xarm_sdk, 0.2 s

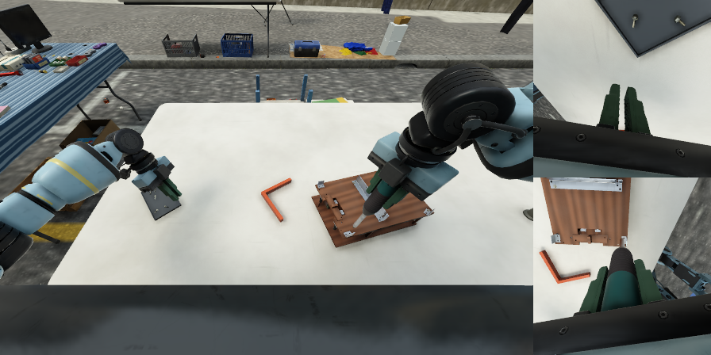R 375 -238 271, 0 -1 -100, -86 -51 0, 33. L 502 300 76, -23 -40 -89, 97 -20 -16, 8. Base. Camera 158 0 606, 62 0 -78, 0 -100 0
right.set_servo_cartesian([375.3, -238.2, 271.5, 180.0, -0.4, -59.6])
right.set_gripper_position(252)
left.set_servo_cartesian([502.2, 299.9, 75.8, -170.0, 25.5, 82.5])
left.set_gripper_position(65)
base.move(0.0, 0.0, 0.0)

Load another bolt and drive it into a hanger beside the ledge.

right.set_servo_cartesian([375.3, -238.1, 272.7, 180.1, -0.4, -59.6])
right.set_gripper_position(8)
left.set_servo_cartesian([507.5, 322.7, 74.4, -179.0, 20.3, 62.9])
left.set_gripper_position(71)
base.move(0.1, -0.2, 0.0)
